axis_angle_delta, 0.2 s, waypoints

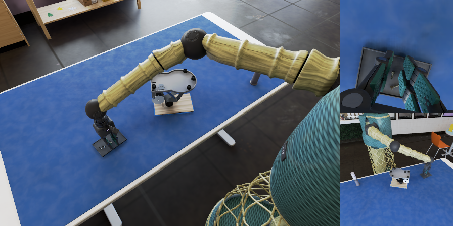R 868 13 38, -13 6 -99, 44 90 0, 22. Base. Camera 395 410 981, 23 -57 -79, -92 -38 0

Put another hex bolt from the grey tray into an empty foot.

position: -0.1 -0.1 -0.2; rotation: 0.59 -0.36 -0.72 0.2
base: 0.0 0.0 0.0
